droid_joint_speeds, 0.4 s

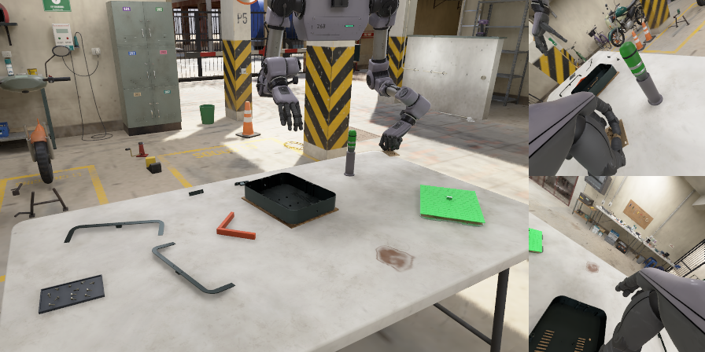R joints -14 7 131 11 -75 -4, 400 -269 313, 9 2 -100, 98 17 9, 96, tips 15 -12 123, 26 105 124, 5 106 125, -16 106 122, -40 102 103. L joints -22 9 111 45 -83 -83, 251 212 132, 0 0 -100, -12 99 0, 0, tips 16 -38 108, 22 -54 109, 5 -45 63, -12 -43 56, -28 -40 51. Torso joints 665. Base. Camera 1694 -615 641, -91 18 -37, 19 98 -1

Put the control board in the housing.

[0.00, 0.00, 0.01, 0.00, -0.01, 0.00, 0.00, 0.000, 0.000, 0.000, 0.000, 0.000, 0.000, 0.000, 0.000, 0.000, 0.000, 0.000, 0.000, 0.000, 0.000, 0.000, 0.22, -0.16, -0.35, -0.16, 0.40, 0.43, 1.00, 0.000, 0.000, 0.000, 0.000, 0.000, 0.000, 0.000, 0.000, 0.000, 0.000, 0.000, 0.000, 0.000, 0.000, 0.000, 0.000, 0.000, 0.000, 0.000]
